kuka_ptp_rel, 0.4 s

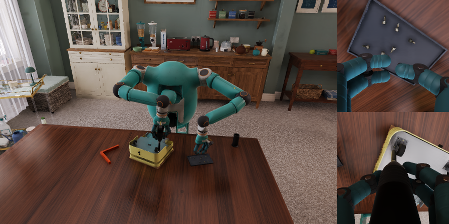R joints 94 32 -73 82 -88 95 -25, 469 -28 197, -6 -8 -100, 8 -99 7, 22, tips 0 -20 145, 12 21 147, -12 17 146. L joints 69 62 -77 110 -105 73 20, 406 218 45, 0 -1 -100, 72 -70 0, 6, tips 0 12 129, 12 -11 131, -12 -11 131. Torso joints 481. Base. Camera 1555 115 922, -89 -8 -46, -9 100 1

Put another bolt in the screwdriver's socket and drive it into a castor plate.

R: PTP_REL {A1 0.34, A2 0.07, A3 0.21, A4 0.16, A5 0.29, A6 0.33, A7 0.20}
R: GRIP(7.3)
L: PTP_REL {A1 -0.01, A2 0.05, A3 -0.01, A4 0.11, A5 -0.04, A6 -0.01, A7 0.07}
L: GRIP(5.6)
